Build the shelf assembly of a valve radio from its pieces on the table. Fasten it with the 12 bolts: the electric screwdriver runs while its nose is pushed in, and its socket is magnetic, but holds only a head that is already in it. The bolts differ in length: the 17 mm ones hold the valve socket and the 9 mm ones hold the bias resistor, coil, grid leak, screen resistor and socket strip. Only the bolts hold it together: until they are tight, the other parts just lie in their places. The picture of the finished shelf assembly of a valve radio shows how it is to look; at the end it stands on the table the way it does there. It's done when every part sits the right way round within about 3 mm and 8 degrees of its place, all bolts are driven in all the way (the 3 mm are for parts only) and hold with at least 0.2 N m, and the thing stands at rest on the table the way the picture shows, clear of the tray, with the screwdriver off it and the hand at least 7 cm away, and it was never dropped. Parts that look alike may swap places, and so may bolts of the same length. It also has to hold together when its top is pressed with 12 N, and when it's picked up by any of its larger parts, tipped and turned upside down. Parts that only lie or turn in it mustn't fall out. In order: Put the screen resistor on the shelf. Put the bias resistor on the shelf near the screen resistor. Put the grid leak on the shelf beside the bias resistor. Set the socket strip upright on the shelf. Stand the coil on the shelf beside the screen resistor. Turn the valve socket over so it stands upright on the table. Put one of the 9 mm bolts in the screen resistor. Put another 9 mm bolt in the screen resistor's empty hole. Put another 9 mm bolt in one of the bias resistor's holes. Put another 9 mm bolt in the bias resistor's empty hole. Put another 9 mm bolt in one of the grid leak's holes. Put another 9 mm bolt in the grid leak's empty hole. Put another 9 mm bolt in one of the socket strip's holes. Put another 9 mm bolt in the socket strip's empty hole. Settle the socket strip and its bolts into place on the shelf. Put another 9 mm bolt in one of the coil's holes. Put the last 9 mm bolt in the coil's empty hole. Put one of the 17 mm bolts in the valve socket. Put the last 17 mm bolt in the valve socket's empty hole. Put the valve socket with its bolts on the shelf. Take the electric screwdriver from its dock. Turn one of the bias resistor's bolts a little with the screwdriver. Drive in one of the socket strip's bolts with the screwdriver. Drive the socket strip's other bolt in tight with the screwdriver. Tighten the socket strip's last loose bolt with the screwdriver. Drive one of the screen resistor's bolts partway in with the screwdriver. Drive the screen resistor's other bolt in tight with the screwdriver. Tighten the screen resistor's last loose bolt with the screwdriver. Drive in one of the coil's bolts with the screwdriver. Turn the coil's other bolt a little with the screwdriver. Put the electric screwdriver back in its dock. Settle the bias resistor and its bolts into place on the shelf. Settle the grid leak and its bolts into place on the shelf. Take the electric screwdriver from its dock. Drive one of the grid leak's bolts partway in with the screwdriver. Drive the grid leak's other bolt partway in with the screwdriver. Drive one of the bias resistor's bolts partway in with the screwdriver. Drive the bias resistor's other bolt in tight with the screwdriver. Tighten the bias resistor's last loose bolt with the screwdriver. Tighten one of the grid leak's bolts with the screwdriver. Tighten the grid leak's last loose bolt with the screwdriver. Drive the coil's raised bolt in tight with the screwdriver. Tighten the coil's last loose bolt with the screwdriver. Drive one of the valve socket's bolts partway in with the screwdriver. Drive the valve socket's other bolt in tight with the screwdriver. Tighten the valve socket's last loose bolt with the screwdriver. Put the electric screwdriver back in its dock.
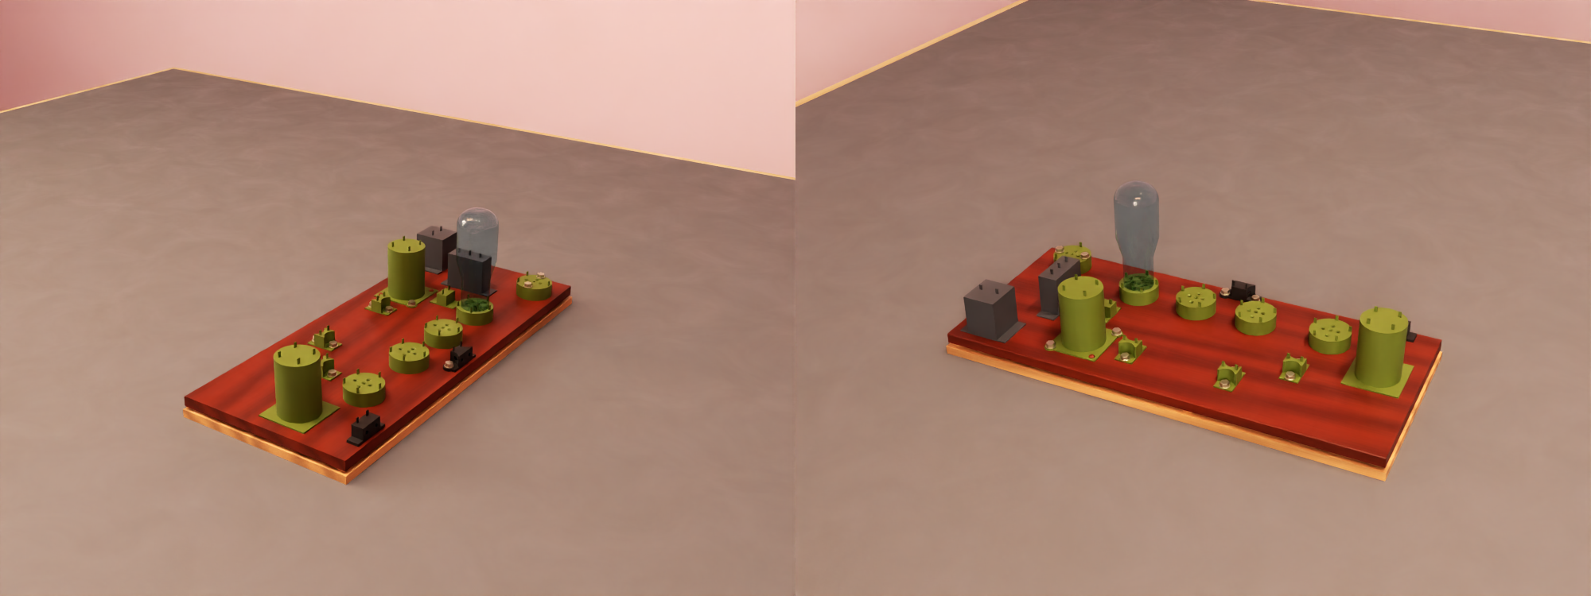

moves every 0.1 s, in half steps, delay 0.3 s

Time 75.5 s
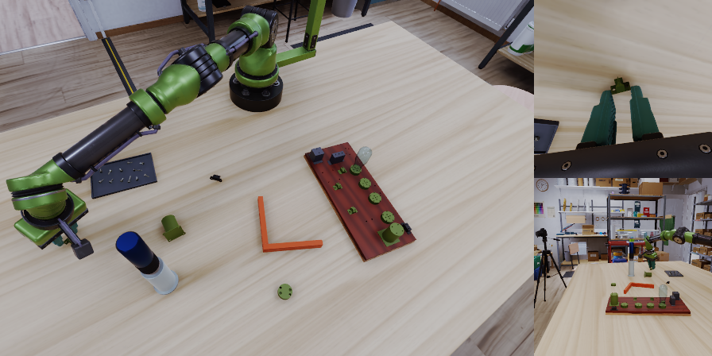C555 R403644307464593506454488412021e473579363

R553456519504492498500
R565456524504492498500
R575458525503494496500
R581462524503496494500
R588472520503500494500
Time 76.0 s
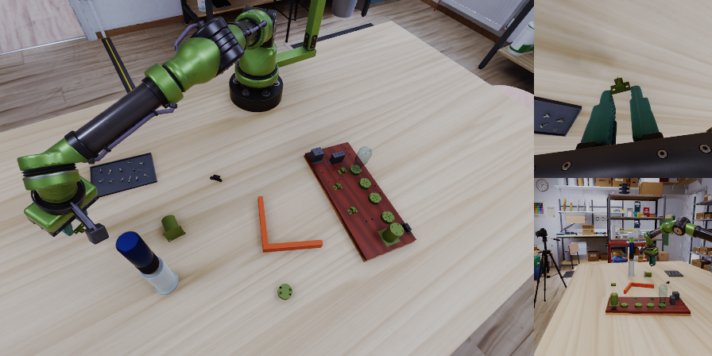C555 R413634310465593505458489410021e483567363

R591484516504504495500
R594492513504506495500
R593498511504506495500
R593502508505506497500
R592508507506506499500
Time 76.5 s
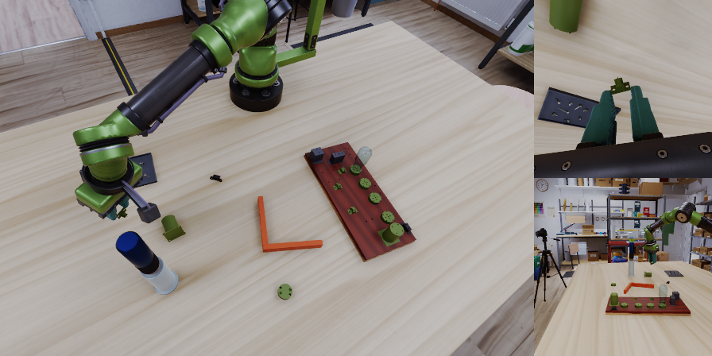C555 R436627315469595506459492409021e501552368

R591514505504506500500
R591520503504504500500
R589526504504504500500
R585534506505502502500
R575538507
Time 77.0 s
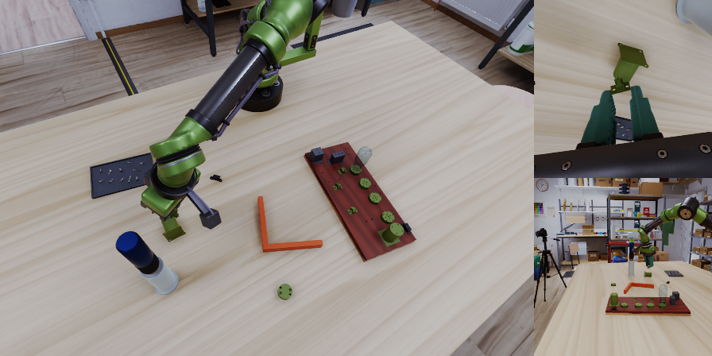C555 R461629317470595512454496411021e516549372

R562538505503500501500
R546534505502500499500
R532530505502500499500
R520524503
R510518501
